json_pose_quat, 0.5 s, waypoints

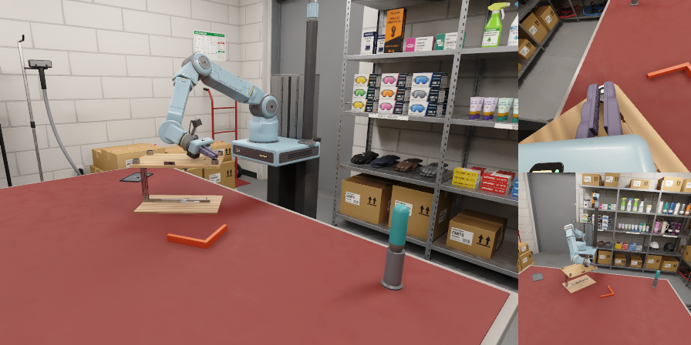R 563 276 206, -32 88 -36, 94 34 0, 7. Base. Camera 1219 1221 450, -66 -71 -26, -73 68 1
{"arm": {"position": [0.563, 0.276, 0.206], "rotation": [0.464, -0.474, -0.674, -0.325], "gripper": 0.007}, "base": [0.000, 0.000, 0.000]}

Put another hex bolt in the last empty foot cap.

{"arm": {"position": [0.564, 0.277, 0.205], "rotation": [0.468, -0.479, -0.671, -0.318], "gripper": 0.008}}
